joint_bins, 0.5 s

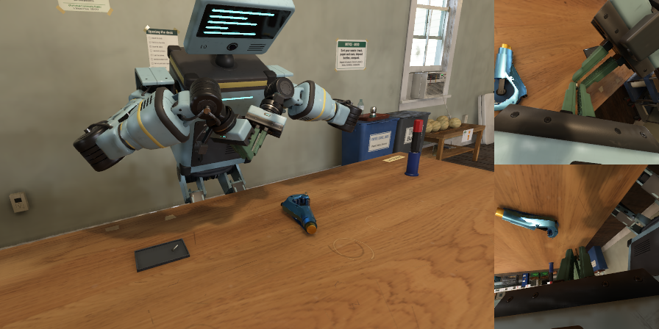R joints 97 39 -55 103 109 -89 128, 460 -100 945, -27 58 -77, -91 -42 0, 12. L joints 102 22 -68 121 -119 72 58, 448 -74 951, 29 -64 -71, -64 -69 35, 6. Torso joints 355. Base. Camera 1115 -438 1143, -85 44 -29, 47 88 -5

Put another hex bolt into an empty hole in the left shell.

135 137 132 120 131 111 111 27 133 128 123 119 142 140 118 0 128 128 128 128
